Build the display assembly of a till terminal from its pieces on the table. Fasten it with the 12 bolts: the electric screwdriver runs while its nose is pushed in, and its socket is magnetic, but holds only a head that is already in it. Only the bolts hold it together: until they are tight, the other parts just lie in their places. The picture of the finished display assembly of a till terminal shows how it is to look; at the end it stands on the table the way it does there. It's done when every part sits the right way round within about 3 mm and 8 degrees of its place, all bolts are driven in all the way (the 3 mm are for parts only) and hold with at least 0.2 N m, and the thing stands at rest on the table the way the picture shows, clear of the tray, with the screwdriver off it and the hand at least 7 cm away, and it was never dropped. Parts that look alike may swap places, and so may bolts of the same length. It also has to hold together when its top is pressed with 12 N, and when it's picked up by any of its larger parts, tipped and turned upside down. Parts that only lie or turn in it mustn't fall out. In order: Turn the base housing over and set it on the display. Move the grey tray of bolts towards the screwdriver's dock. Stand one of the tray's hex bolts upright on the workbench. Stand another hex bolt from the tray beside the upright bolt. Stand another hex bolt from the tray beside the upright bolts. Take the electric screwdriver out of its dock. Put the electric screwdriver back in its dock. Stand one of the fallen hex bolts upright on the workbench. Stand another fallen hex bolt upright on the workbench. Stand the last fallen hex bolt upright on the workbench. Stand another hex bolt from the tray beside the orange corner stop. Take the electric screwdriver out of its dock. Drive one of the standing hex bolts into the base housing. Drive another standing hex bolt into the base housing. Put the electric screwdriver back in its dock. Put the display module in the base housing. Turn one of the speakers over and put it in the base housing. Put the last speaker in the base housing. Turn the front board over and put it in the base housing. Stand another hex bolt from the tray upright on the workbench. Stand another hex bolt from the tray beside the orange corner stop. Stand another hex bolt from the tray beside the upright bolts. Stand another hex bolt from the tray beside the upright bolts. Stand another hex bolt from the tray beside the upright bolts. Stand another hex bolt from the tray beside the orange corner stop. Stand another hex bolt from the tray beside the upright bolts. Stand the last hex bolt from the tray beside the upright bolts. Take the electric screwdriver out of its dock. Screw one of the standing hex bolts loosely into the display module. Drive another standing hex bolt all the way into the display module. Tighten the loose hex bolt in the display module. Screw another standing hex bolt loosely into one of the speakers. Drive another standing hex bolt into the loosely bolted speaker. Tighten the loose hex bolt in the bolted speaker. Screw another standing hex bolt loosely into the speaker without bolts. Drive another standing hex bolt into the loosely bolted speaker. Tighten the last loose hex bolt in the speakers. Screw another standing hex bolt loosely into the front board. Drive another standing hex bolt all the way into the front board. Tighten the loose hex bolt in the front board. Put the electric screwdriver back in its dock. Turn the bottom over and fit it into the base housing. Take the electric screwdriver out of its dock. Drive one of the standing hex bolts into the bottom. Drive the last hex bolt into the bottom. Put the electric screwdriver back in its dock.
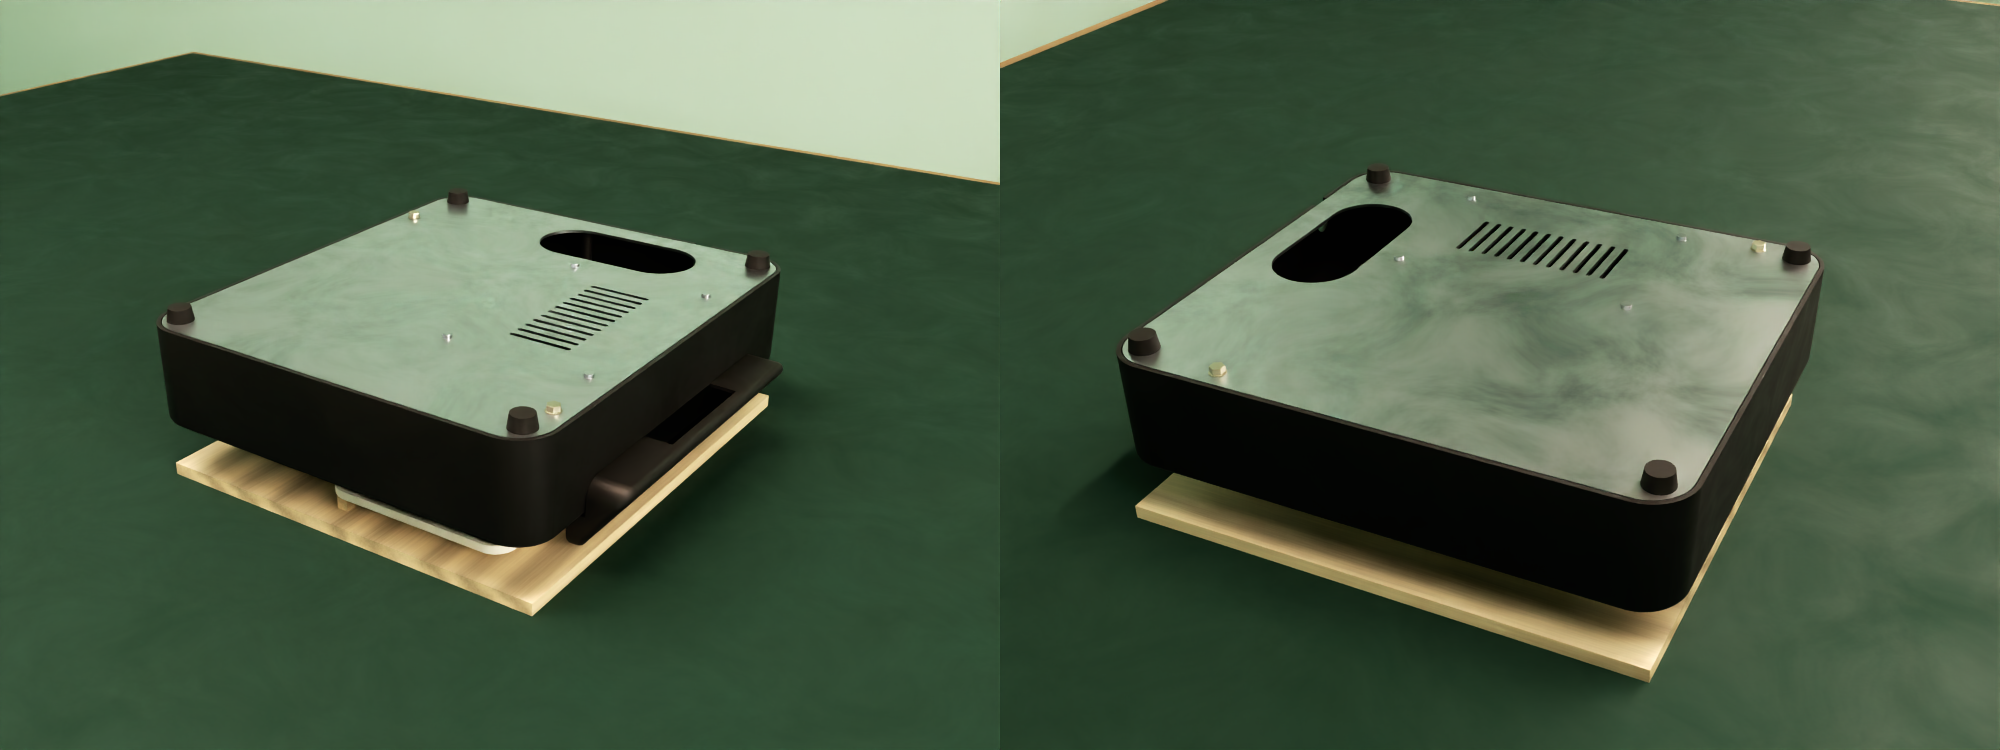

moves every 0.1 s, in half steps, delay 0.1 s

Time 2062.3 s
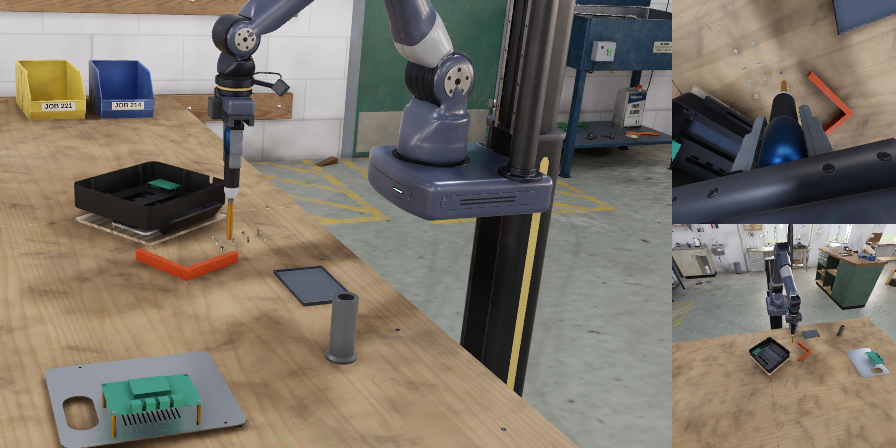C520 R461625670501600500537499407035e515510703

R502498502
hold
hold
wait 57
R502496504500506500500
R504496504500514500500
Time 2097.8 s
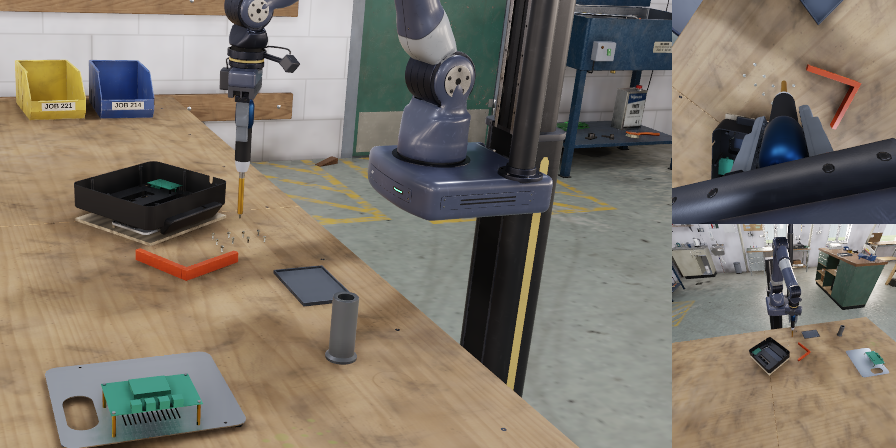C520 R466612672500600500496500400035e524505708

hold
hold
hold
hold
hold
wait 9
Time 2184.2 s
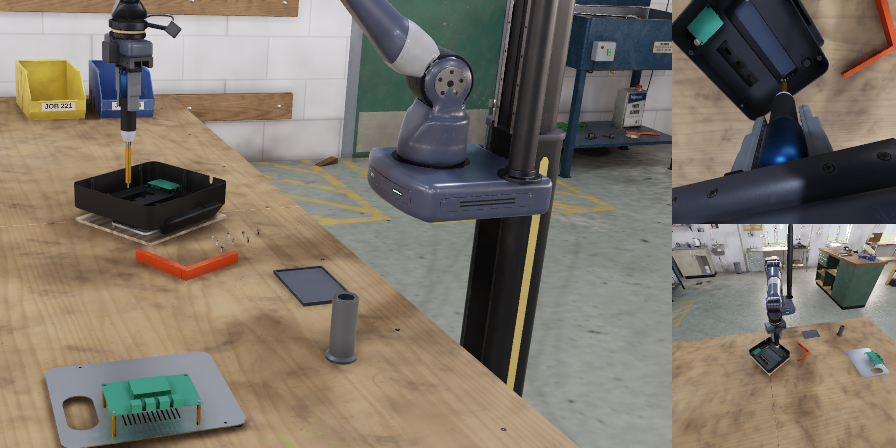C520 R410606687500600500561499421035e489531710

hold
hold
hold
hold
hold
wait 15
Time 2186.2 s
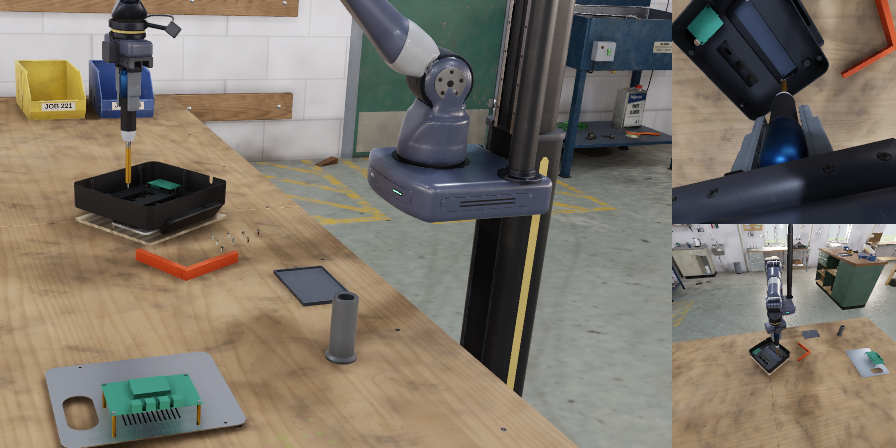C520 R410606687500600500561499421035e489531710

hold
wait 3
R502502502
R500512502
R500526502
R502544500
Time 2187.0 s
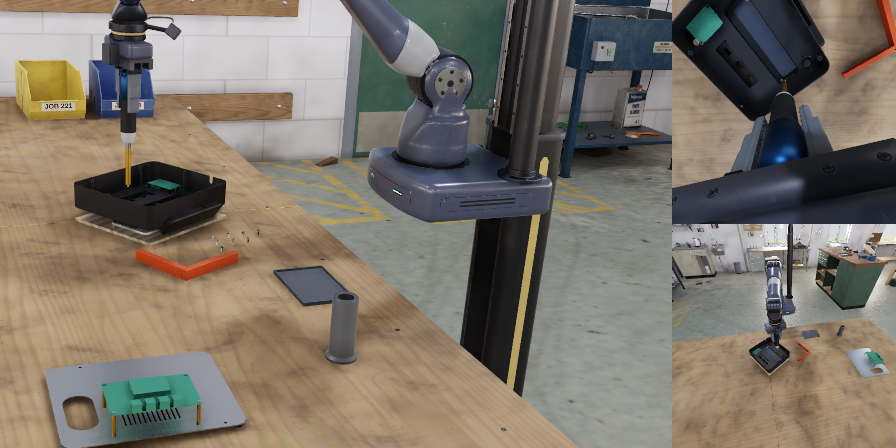C520 R410607687500600500561499421035e489532710

R502552498
R502548498
R502536502
R500520504
R500508504
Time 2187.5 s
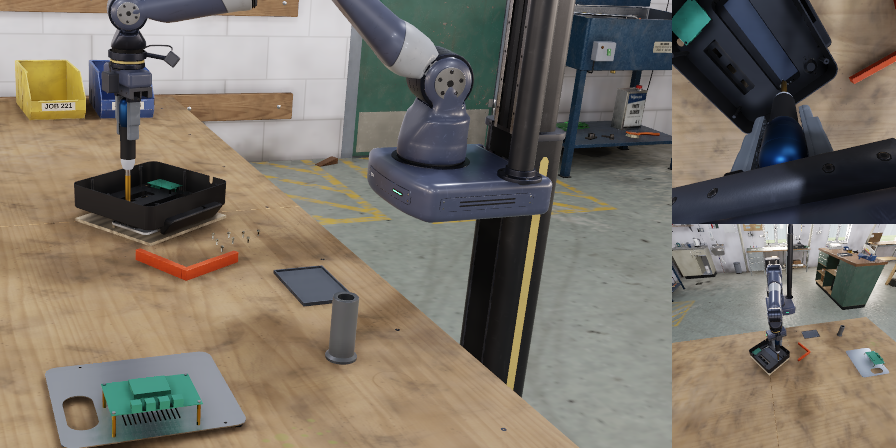C520 R409620687500600500561499421035e487535709

R502502502
hold
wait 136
R504496502
hold
R504498502
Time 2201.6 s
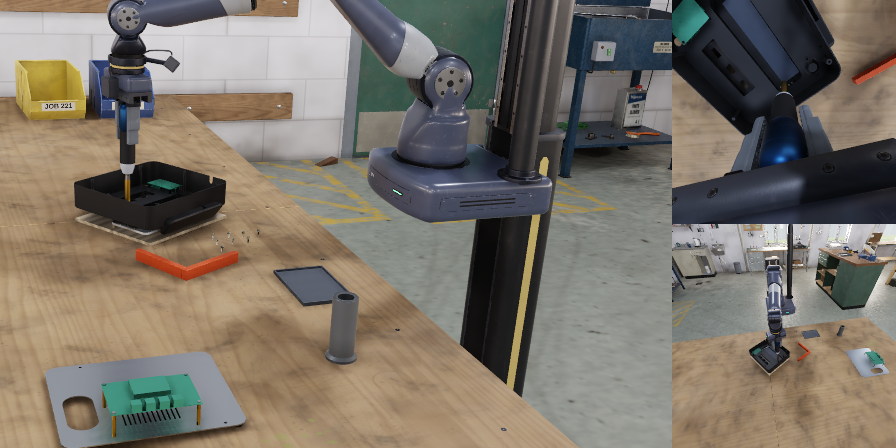C520 R409622687500600500561499421035e486536709

R502502502
R502502502
R502502502
R500502502
hold
hold
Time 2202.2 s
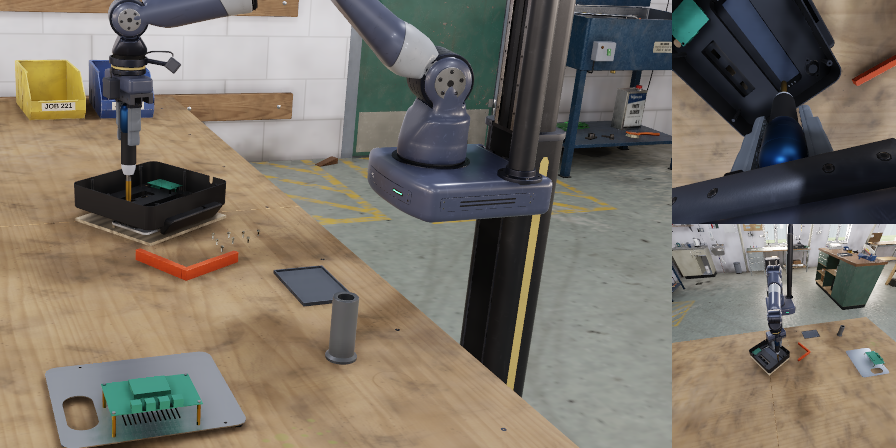C520 R410622687500600499561499421035e486536709

R502502500502502502500
hold
R502496500500500500500
R502496502
hold
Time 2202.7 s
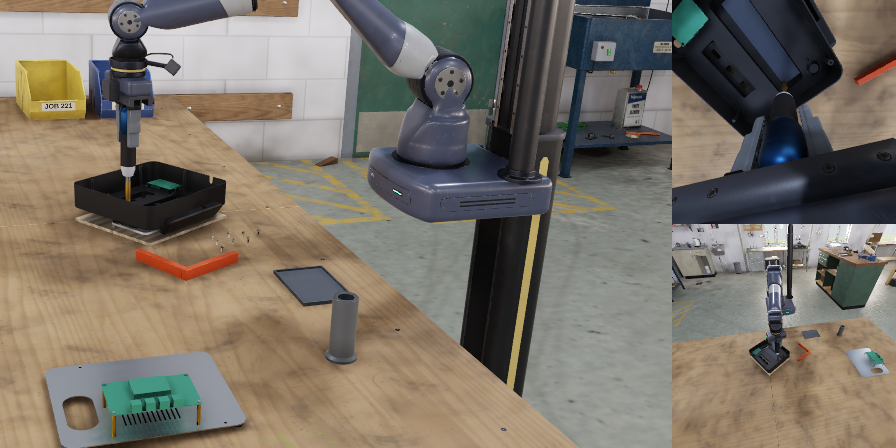C520 R410623687500600500560500420035e486536709

hold
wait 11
R502498500
hold
R500500500
hold
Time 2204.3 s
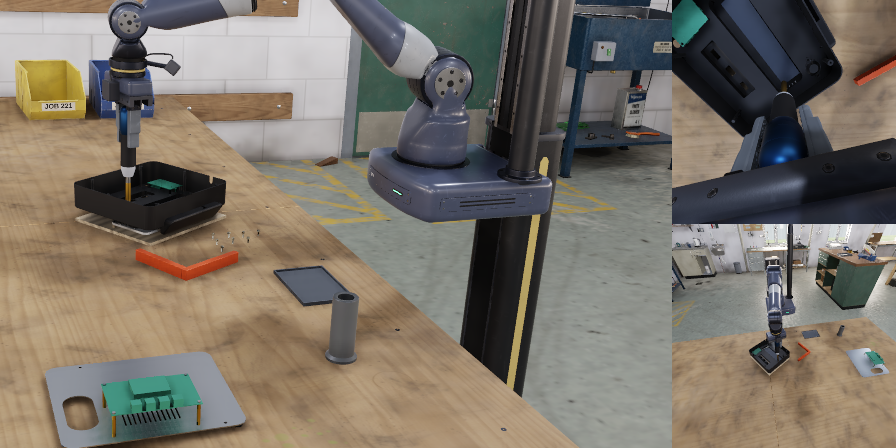C520 R410623687500600500560500420035e486536709

R502500502
R504502502
hold
hold
hold
hold
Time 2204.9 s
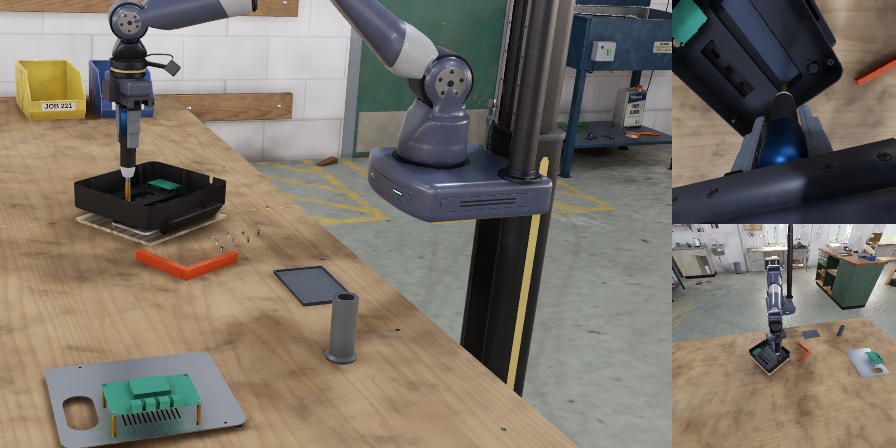C520 R409623687500600500560500420035e486536709

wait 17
R502500502
R502496502
R502494502
hold
hold
R502498500
R502500500
R502502500
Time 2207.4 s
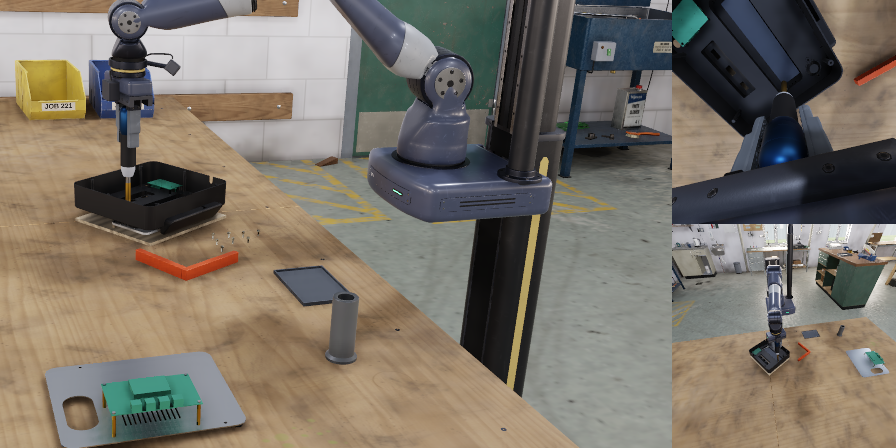C520 R410623687500600500560500420035e486536709

R502502500
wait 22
R502498500
R502494500
hold
R500494502
R500498502
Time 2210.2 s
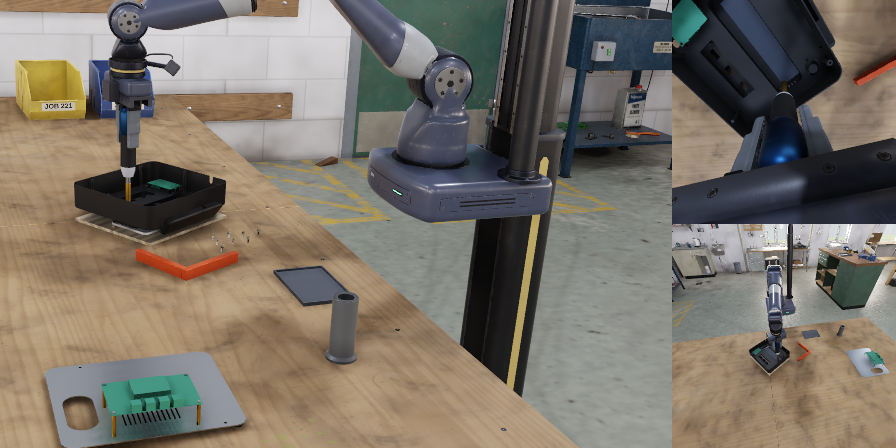C520 R410623687500600500560500420035e486536708

R500500502
R500502502
R502504502
R502504502
hold
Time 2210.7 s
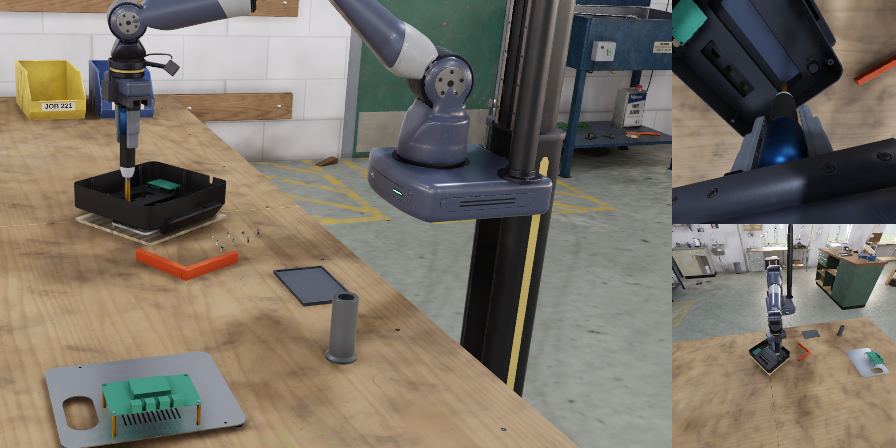C520 R409624687500600500560500420035e486536708

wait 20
R502502502
R502498502
R502496502
hold
hold
hold
R502500500
R502502500
R502504502
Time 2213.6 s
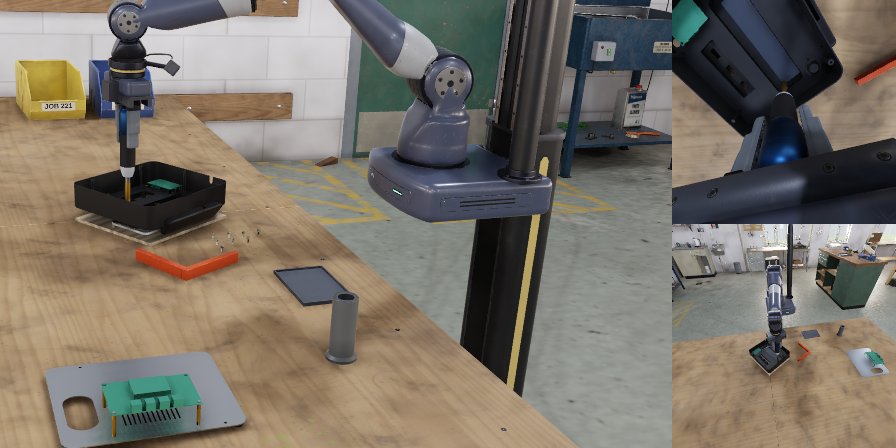C520 R409623687500600500560500420035e486536709

hold
hold
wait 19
R502496502
R504494502
hold
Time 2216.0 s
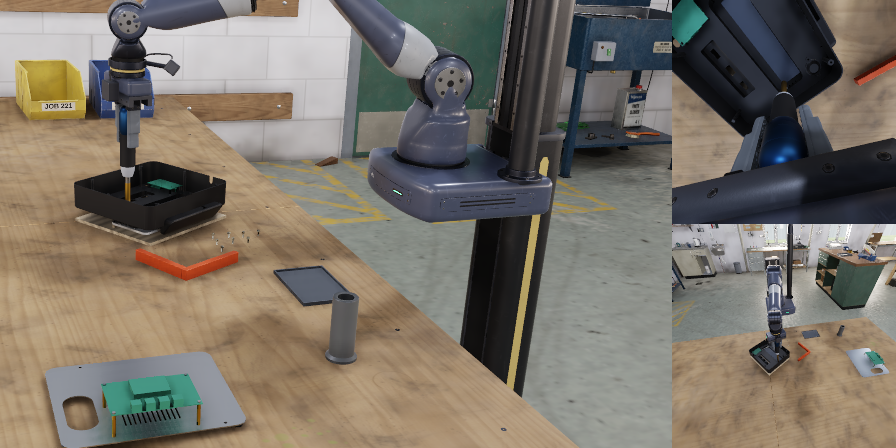C520 R409623687500600500560500420035e486536709

R502498500
hold
R500500502
R502504502
hold
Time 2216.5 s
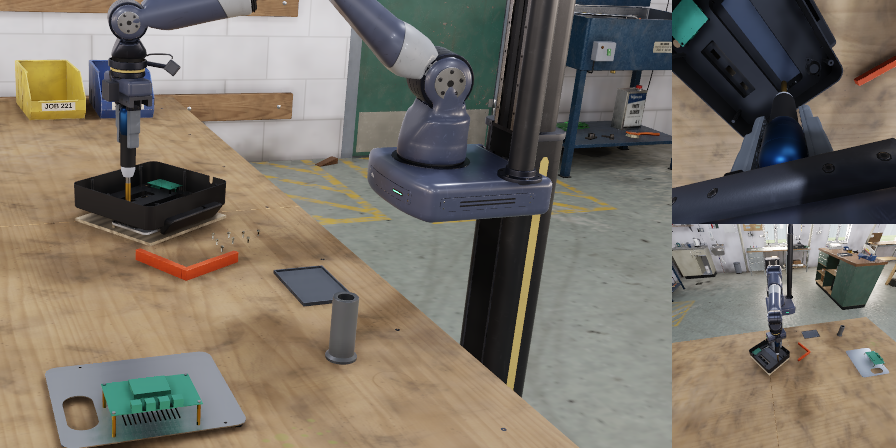C520 R409623687500600500560500420035e486536709

R502504500
hold
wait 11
R502504502
R502506502
hold
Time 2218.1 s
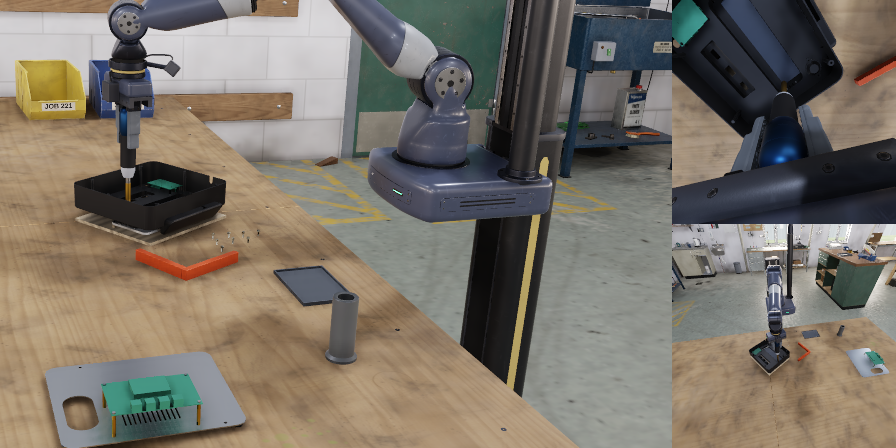C520 R410624687500600500560500420035e486536708

hold
hold
hold
hold
R502506500
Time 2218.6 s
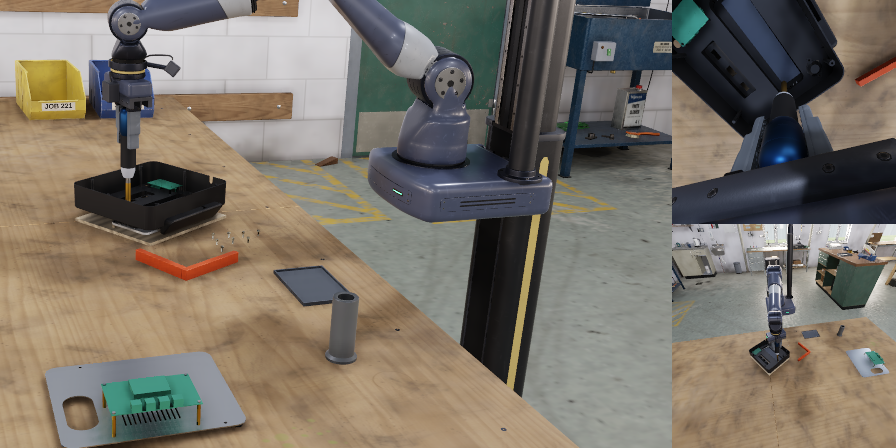C520 R410624687500600501560500420035e486536708

hold
hold
hold
R502506500
hold
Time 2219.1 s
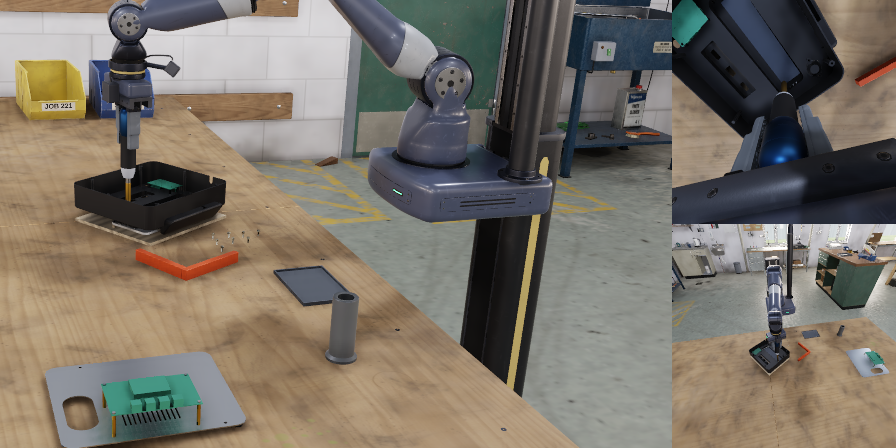C520 R409624687500600500560500420035e486536708

hold
hold
hold
hold
hold
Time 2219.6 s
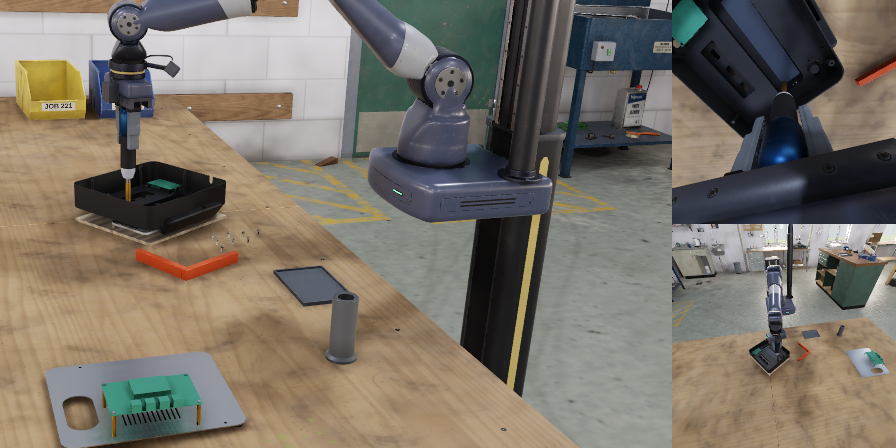C520 R409624687500600500560500420035e486537708

hold
hold
hold
hold
hold
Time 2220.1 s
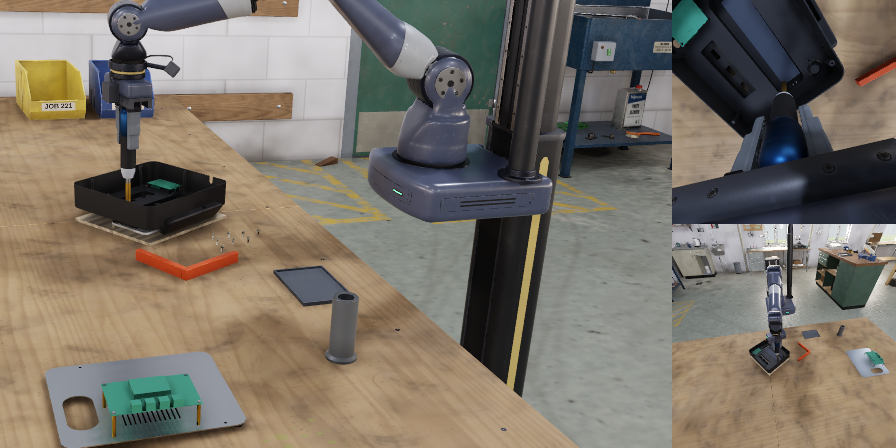C520 R409624687500600500560500420035e486536708

hold
hold
hold
hold
R502500500
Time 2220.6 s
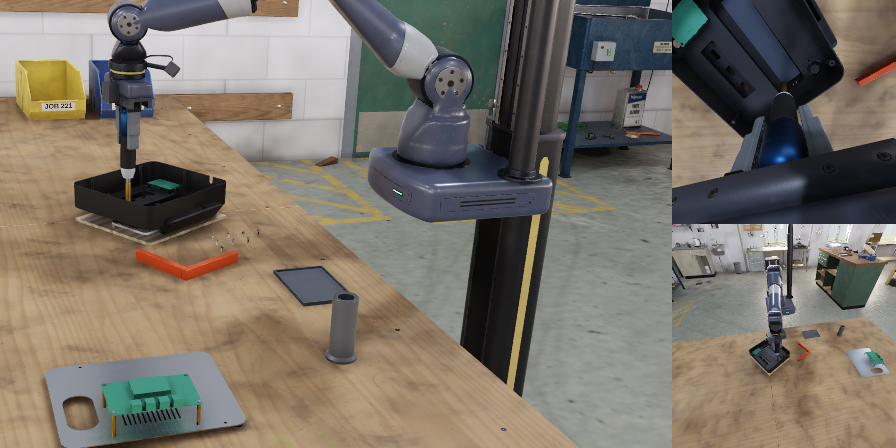C520 R409624687500600500560500420035e486536708

R500496500
R502494502
R502494502
R502492502
hold
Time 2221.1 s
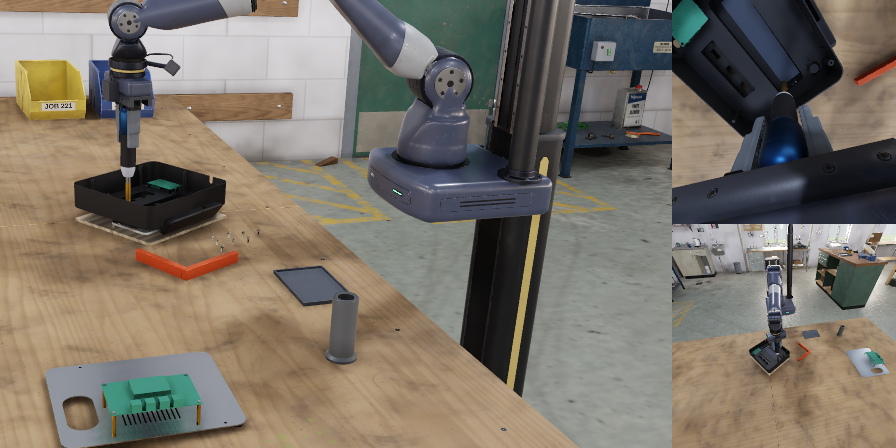C520 R409623687500600500560500420035e486536709

hold
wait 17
R504498500
hold
R504498500
R502500500
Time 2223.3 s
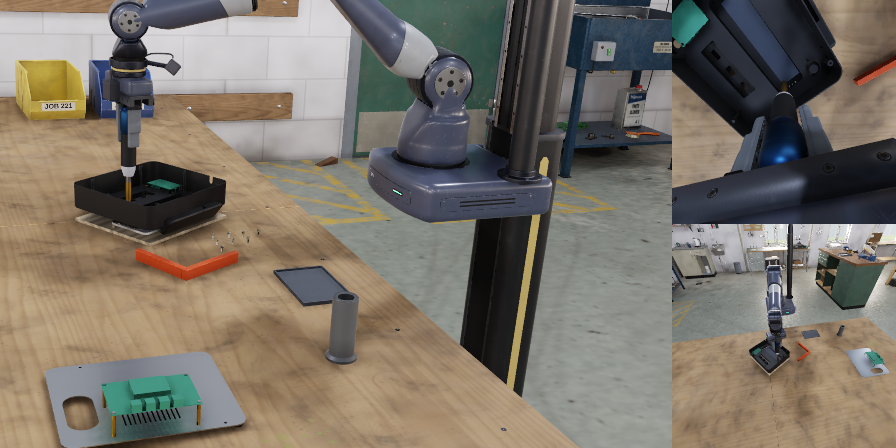C520 R410623687500600500560500420035e486536709

hold
R502500502
R502502502
R502502502
hold
hold
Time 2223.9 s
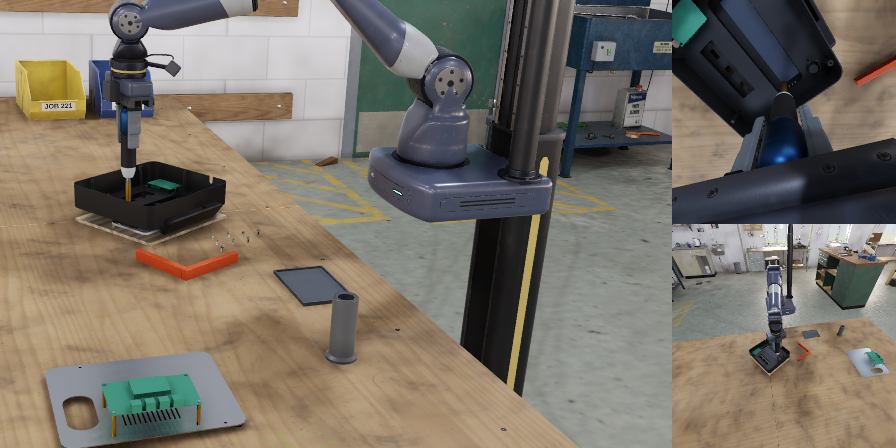C520 R410624687500600500560500420035e486536709

hold
hold
hold
hold
hold
hold
hold
R504502502
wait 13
R502498502
R502494502
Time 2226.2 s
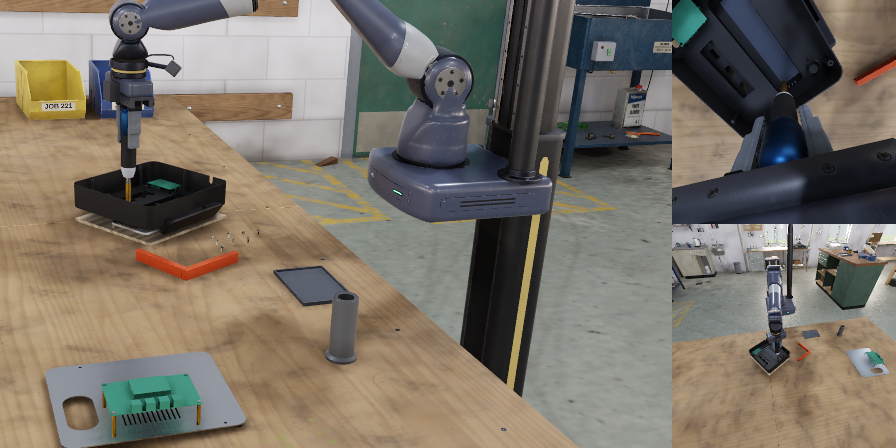C520 R410624687500600500560500420035e486536709

hold
R500494502
R500496502
R500500502
R502502500
R502502500
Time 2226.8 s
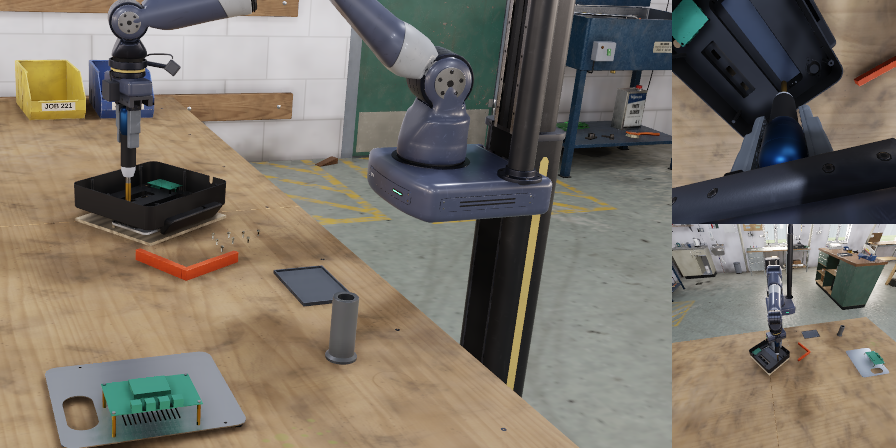C520 R410623687500600500560500420035e486536709

hold
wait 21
R504498500
R504496500
hold
hold
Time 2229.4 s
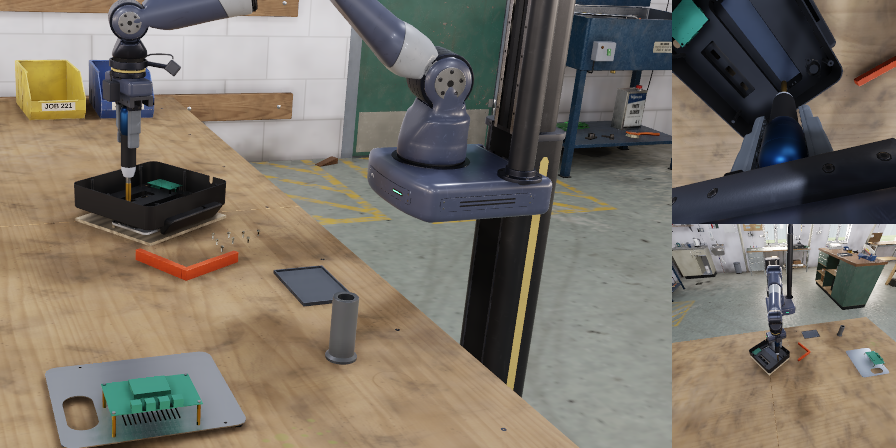C520 R410623687500600500560500420035e486536708

hold
R502498502
R502500502
R502502502
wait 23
R502500502
R502496502
R502494502
R500496502
hold
R502498502
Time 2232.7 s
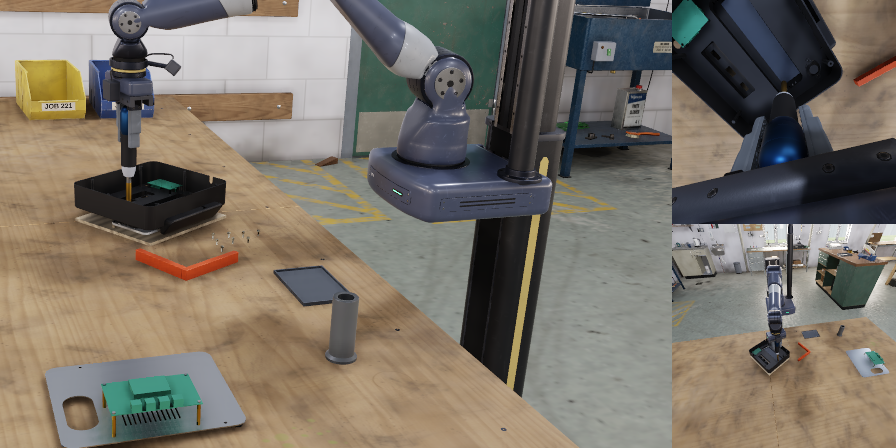C520 R410623687500600500560500420035e486536709

R502498500
R502502500
R502504500
hold
hold
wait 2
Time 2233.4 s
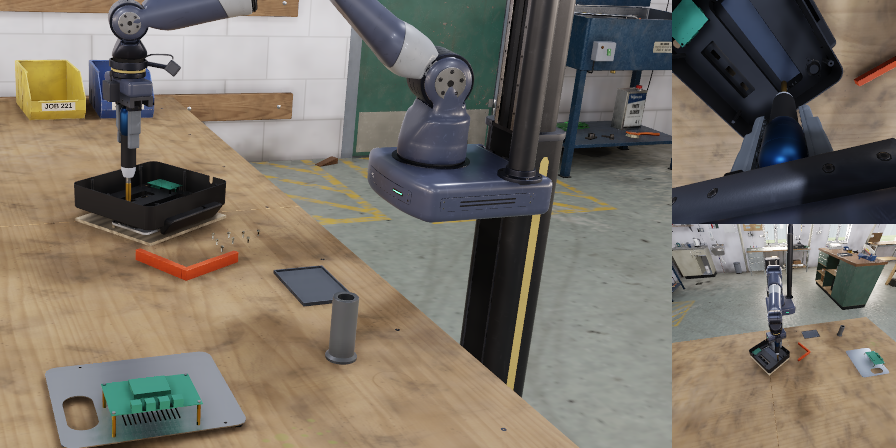C520 R410624687500600500560500420035e486536708

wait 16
R502500500
R502496500
R504496500
hold
hold
R502498502
R502500502
R502502502
R502504502
hold
hold
hold
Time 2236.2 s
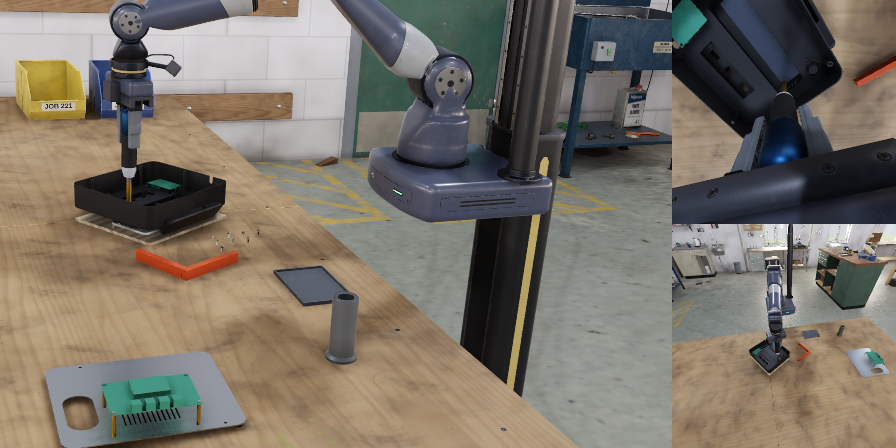C520 R410624687500600500560500420035e486536709

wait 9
R500506502
R500508502
hold
R500506502
hold
hold
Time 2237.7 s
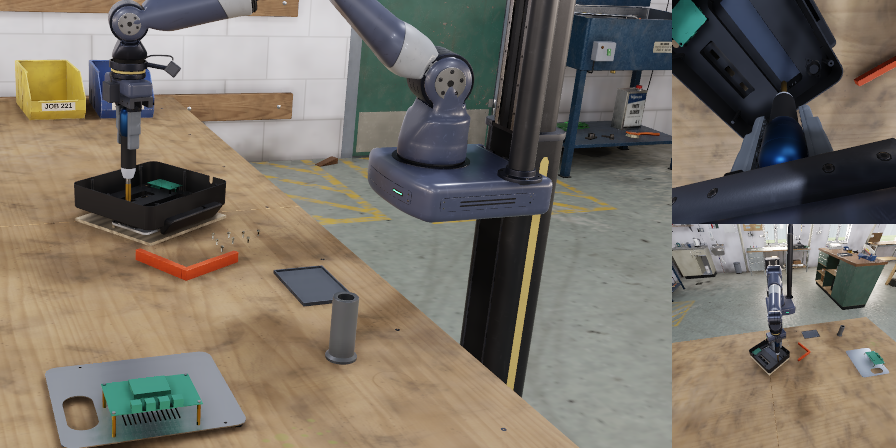C520 R410624687500600500560500420035e486536709

R504506502
hold
hold
hold
R502504502
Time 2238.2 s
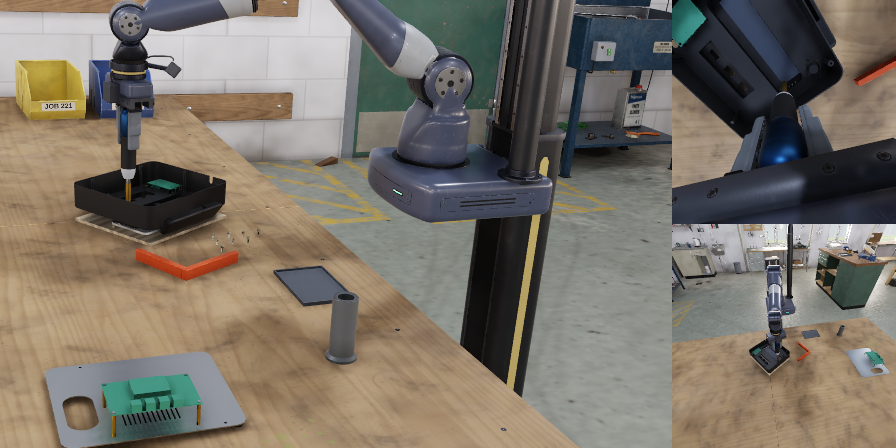C520 R410624687500600500560500420035e486536709

hold
hold
hold
hold
hold
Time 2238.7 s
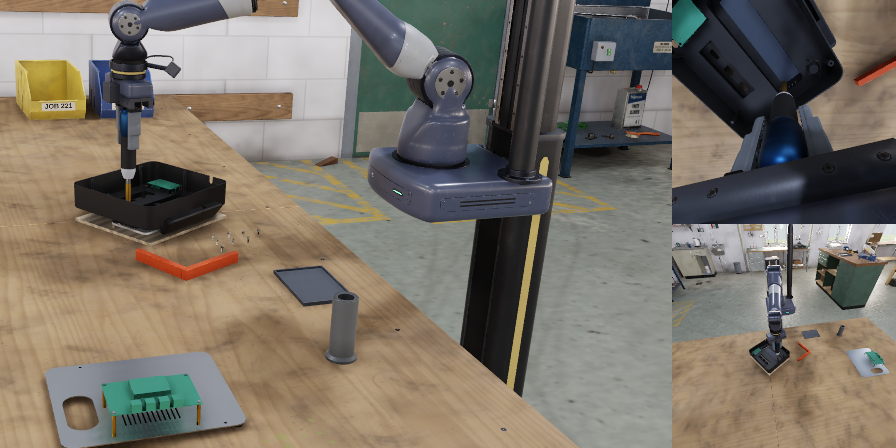C520 R410624687500600500560500420035e486536709

hold
hold
hold
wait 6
R502504500
R502506500
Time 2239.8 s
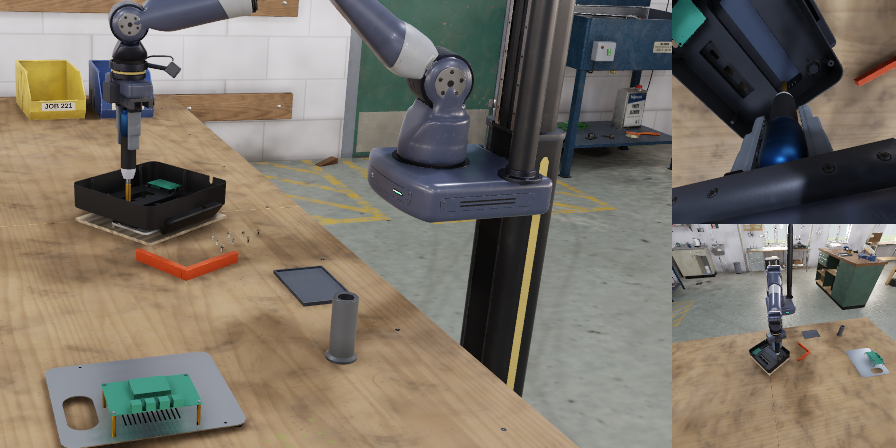C520 R410624687500600500560500420035e486536709

hold
hold
R502506502
hold
hold
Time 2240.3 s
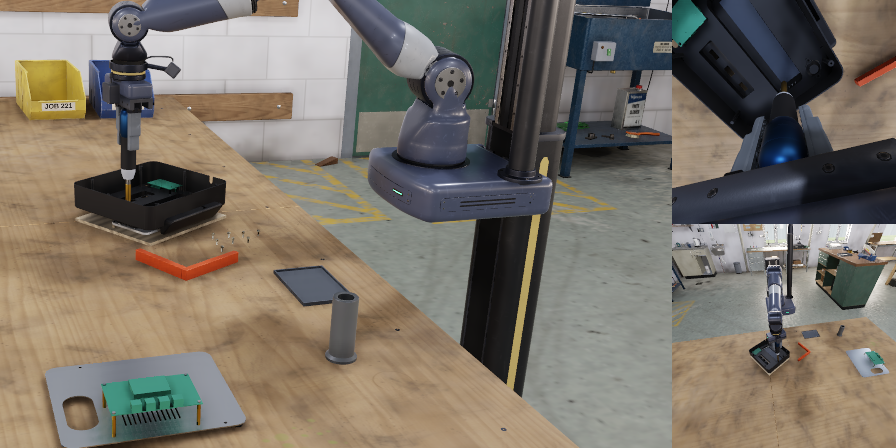C520 R410625687500600500560500420035e486536708

R502506502
hold
R502508502
hold
hold
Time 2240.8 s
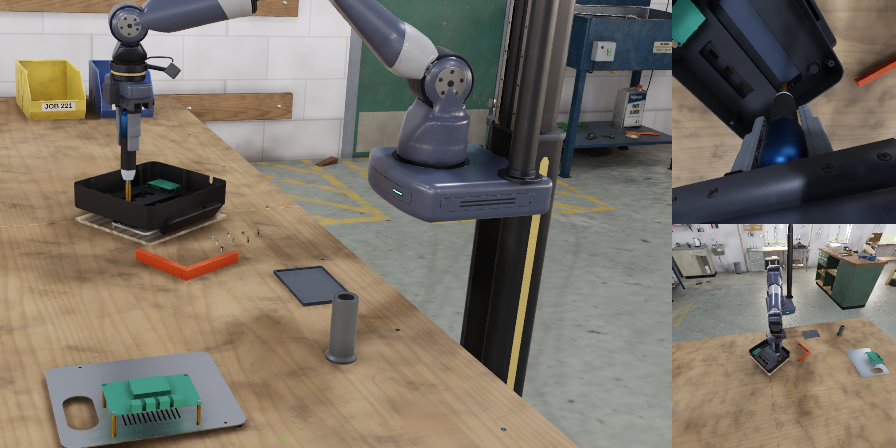C520 R410625687500600500560500420035e486536708

hold
R502508502
hold
hold
hold
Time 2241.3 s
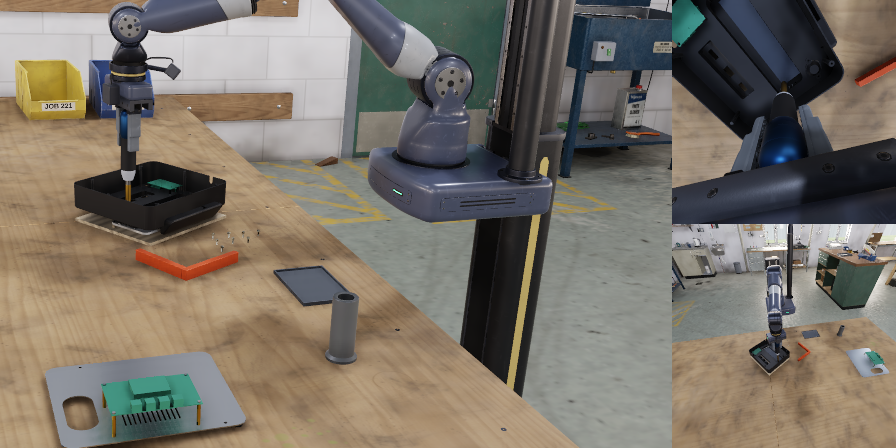C520 R410625687500600500560500420035e486537708

hold
hold
hold
hold
hold
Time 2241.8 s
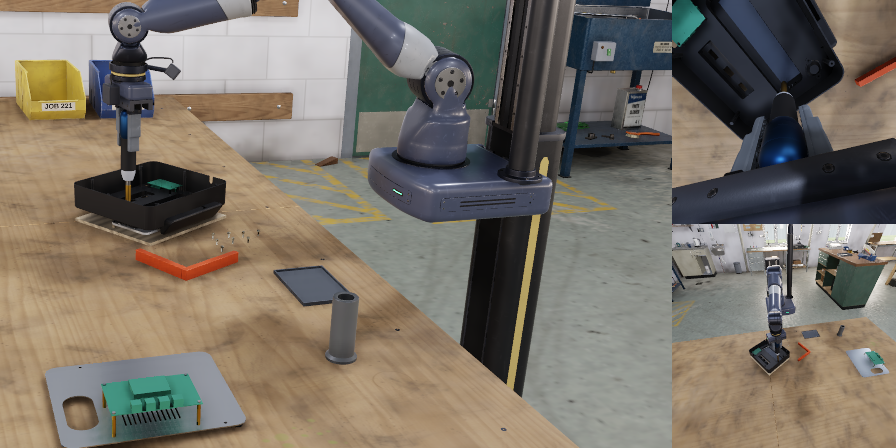C520 R410625687500600500560500420035e486537708

hold
hold
hold
hold
hold
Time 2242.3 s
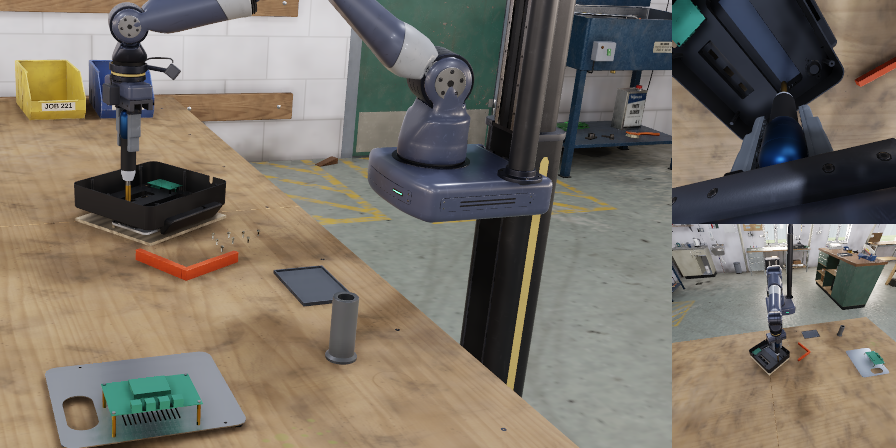C520 R410625687500600500560500420035e486537708

hold
hold
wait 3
R502502502
R502498502
R502498502
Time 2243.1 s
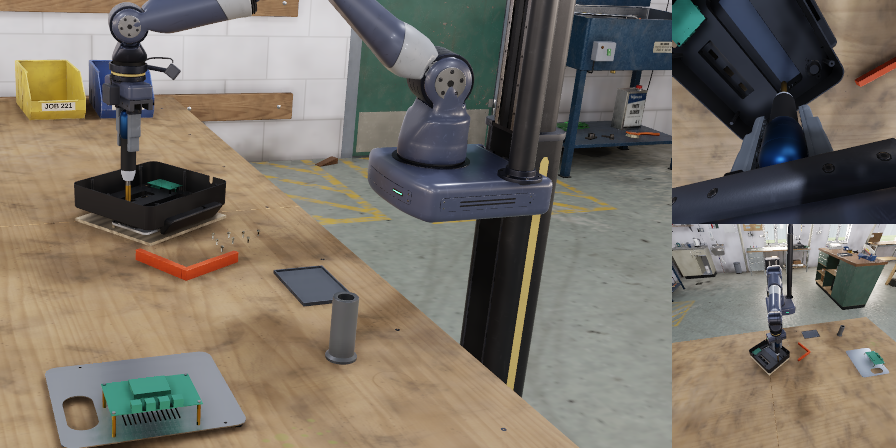C520 R410625687500600500561500420035e486537708

hold
R502504502
R502506502
R502508502
R502508502
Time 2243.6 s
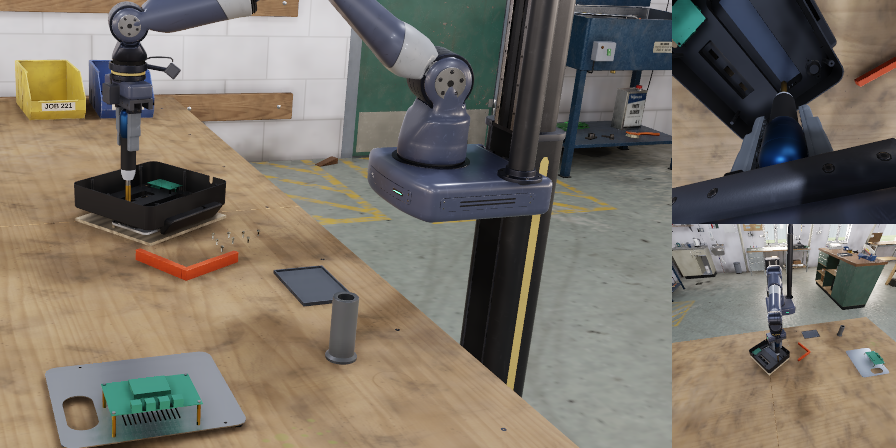C520 R410625687500600500561500420035e486536708

hold
R504508502
hold
hold
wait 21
R504504504500500500500
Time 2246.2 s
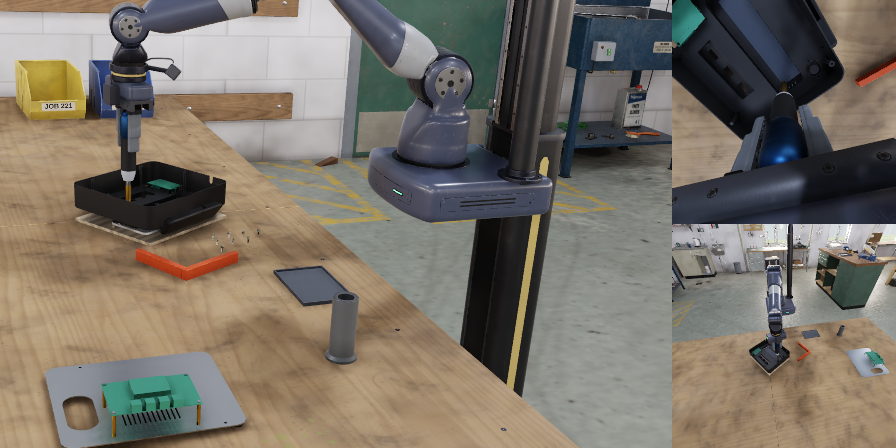C520 R410625687500600500560500420035e486536708

R506500506498500502500
R510500510492500506500
R514502516488500510500
R517502522484500512500
R521504527480500514500
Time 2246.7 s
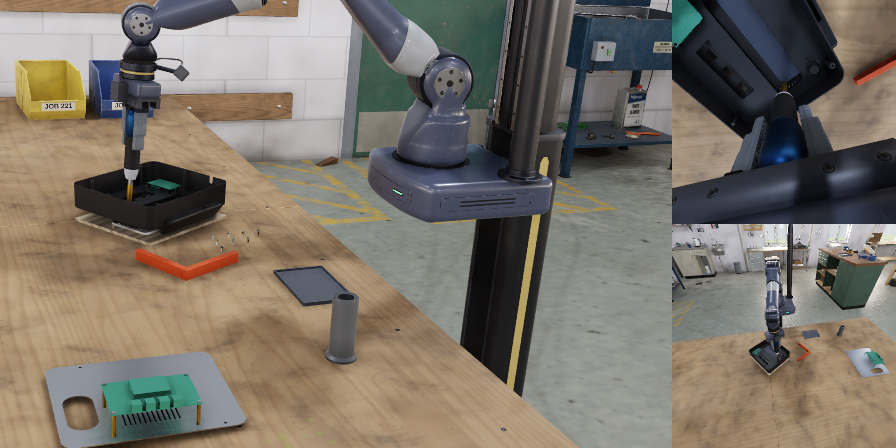C520 R412625690494600492561498421035e489531711

R523506529480500516500
R523508529480500516500
R521510525482500512500
R519510522486500510500
R518510518488500508500
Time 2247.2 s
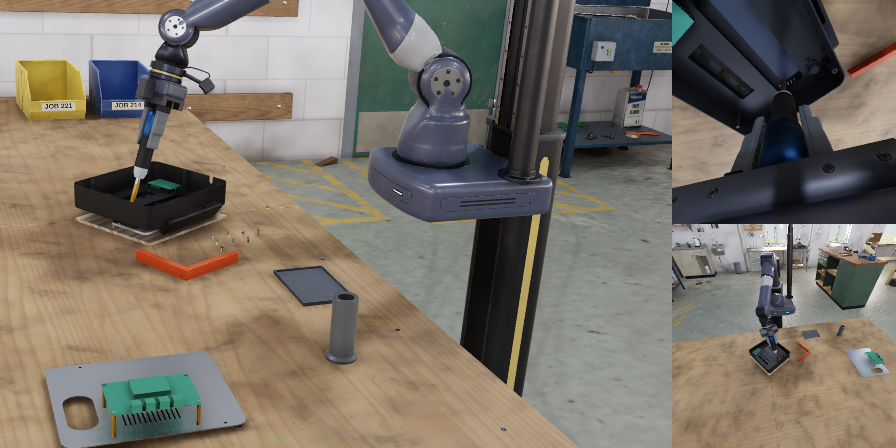C520 R417627697478593472562491422035e496521721

R512508516492500506500
R508502510
R504496504502500498500
R502486502
R500476500502500498500
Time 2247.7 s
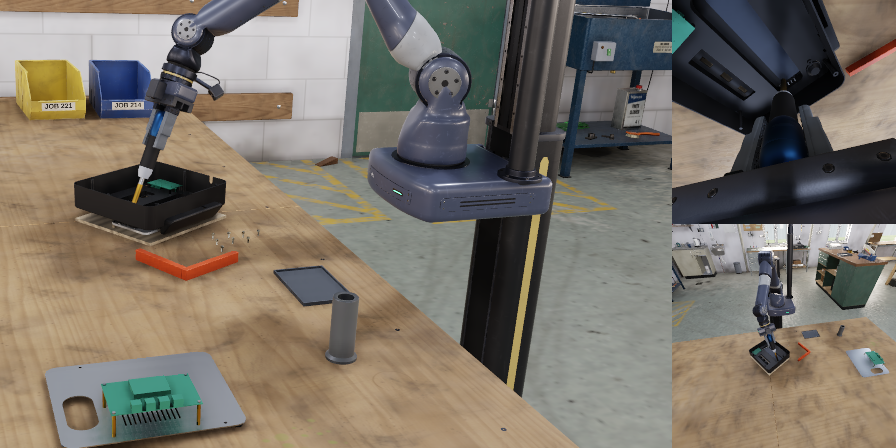C520 R419627699474591467562489422035e498519724

R492464492508498494500
R484454482516500488500
R483450476522500485500
R483452476522500483500
R481454474522500483500
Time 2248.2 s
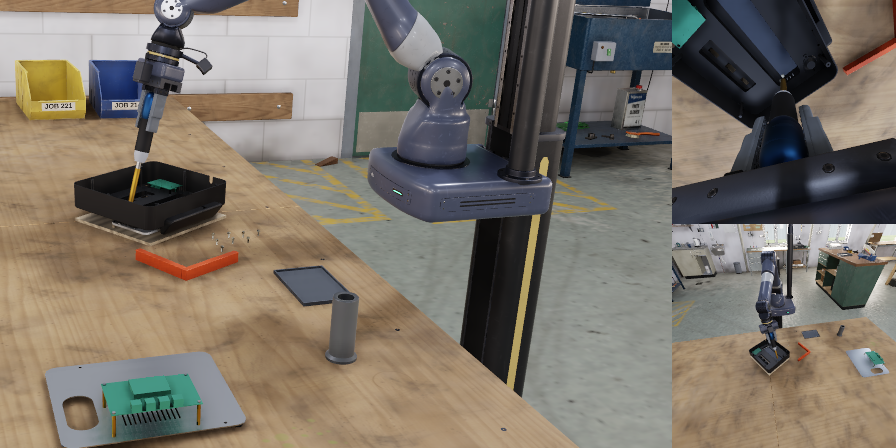C520 R416617695484597479561493421035e499519720

R481454472522500485500
R479458469522500485500
R479464471520500484500
R486478482512500490500
hold
